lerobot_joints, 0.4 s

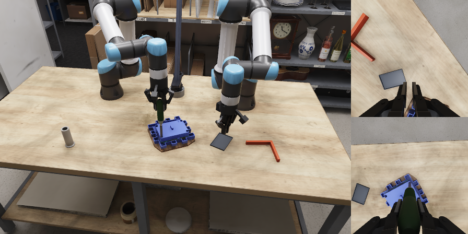R joints 31 13 91 106 91 33, 495 -8 245, 4 1 -100, -3 -100 -1, 30. L joints -1 2 114 116 90 49, 530 290 173, -1 0 -100, 76 -65 -1, 11. Camera 1449 198 917, -79 -11 -60, -14 99 0
{"right_j1.pos": 30.9, "right_j2.pos": 13.1, "right_j3.pos": 91.0, "right_j4.pos": 106.0, "right_j5.pos": 90.9, "right_j6.pos": 32.8, "right_grip.pos": 36, "left_j1.pos": -0.6, "left_j2.pos": 2.3, "left_j3.pos": 114.0, "left_j4.pos": 116.2, "left_j5.pos": 90.1, "left_j6.pos": 49.0, "left_grip.pos": 13}

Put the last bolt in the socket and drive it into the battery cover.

{"right_j1.pos": 30.8, "right_j2.pos": 13.4, "right_j3.pos": 91.2, "right_j4.pos": 106.4, "right_j5.pos": 90.9, "right_j6.pos": 32.8, "right_grip.pos": 12, "left_j1.pos": -0.6, "left_j2.pos": 2.3, "left_j3.pos": 114.0, "left_j4.pos": 116.2, "left_j5.pos": 90.1, "left_j6.pos": 49.1, "left_grip.pos": 13}
